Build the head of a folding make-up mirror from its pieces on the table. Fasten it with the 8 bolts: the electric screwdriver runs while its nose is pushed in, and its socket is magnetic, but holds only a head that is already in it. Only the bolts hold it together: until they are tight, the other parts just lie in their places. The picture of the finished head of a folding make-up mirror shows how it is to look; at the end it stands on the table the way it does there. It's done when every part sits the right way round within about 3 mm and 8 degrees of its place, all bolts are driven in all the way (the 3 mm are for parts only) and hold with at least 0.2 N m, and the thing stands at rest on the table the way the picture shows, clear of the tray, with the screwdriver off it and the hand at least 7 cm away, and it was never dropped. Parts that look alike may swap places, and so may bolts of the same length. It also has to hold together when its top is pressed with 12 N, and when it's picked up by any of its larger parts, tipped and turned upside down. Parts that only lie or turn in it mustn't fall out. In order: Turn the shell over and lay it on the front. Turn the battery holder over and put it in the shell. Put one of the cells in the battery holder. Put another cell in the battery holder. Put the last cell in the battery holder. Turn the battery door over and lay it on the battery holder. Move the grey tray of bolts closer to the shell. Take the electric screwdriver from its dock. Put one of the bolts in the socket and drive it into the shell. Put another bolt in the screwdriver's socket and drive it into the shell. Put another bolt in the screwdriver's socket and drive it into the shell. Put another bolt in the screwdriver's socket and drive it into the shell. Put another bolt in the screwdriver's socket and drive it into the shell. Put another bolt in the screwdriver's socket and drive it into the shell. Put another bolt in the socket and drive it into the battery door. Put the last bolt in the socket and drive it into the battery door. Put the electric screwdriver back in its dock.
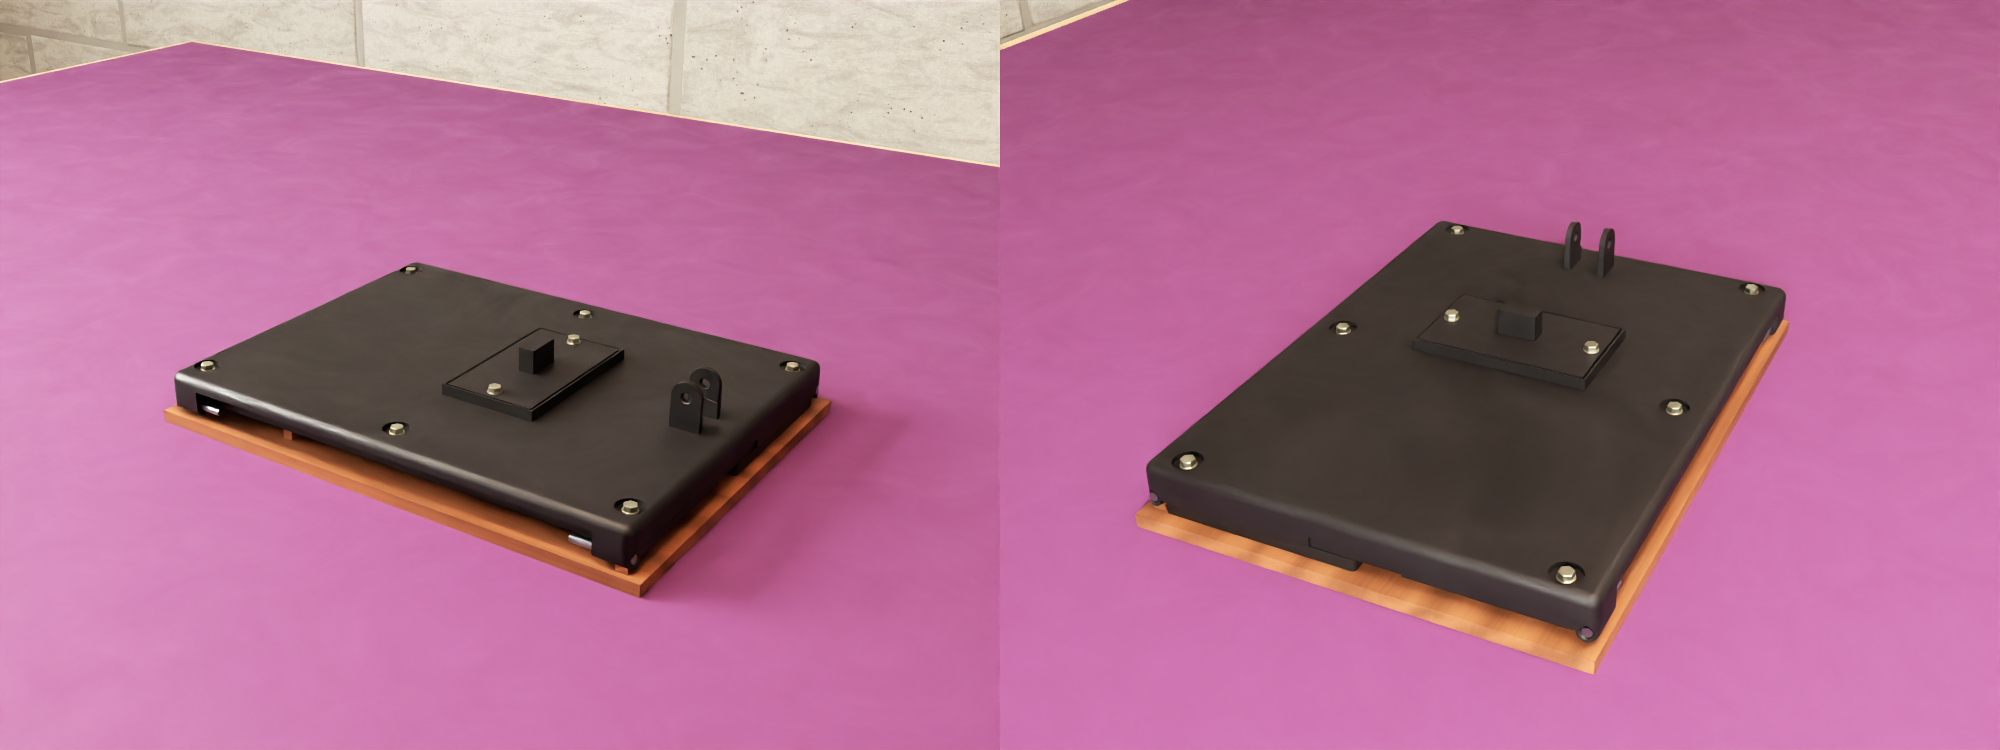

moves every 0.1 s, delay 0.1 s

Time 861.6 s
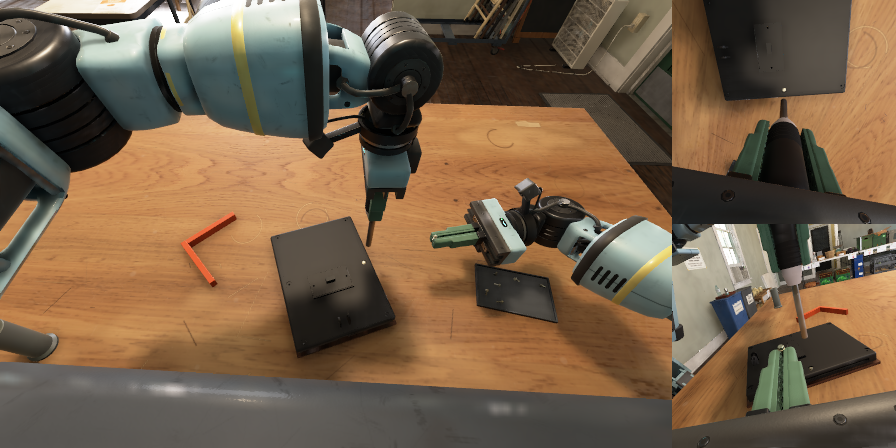C554 R547604317401508486486500599002e630578256 L521583320500600500499500600031e445529304 E503554

R495500499 L510470498500503500500
R490500498 L512474498500503500500
R485501498 L514481498500502500500
R481502498 L516489498500502500500
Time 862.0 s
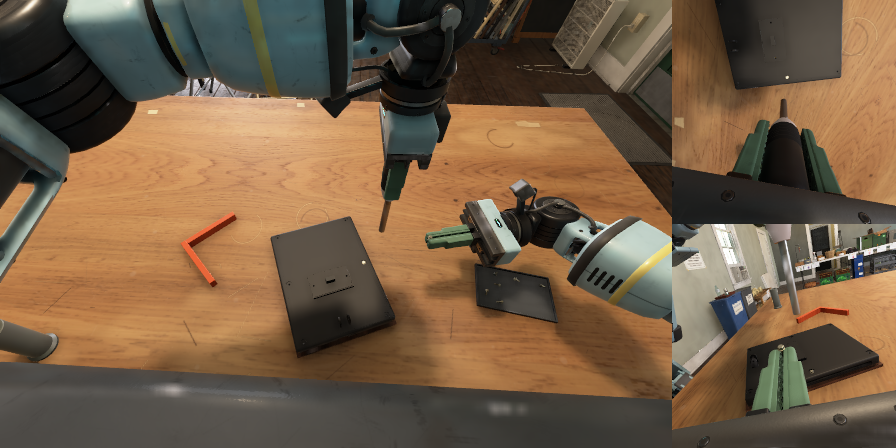C554 R544604316401508486486500599002e629579256 L525572319500600500503500600031e449524303 E503554

R480503498 L516497498500501500500
R481502498 L515501498
R484500498 L512502498
R490500499 L509501499
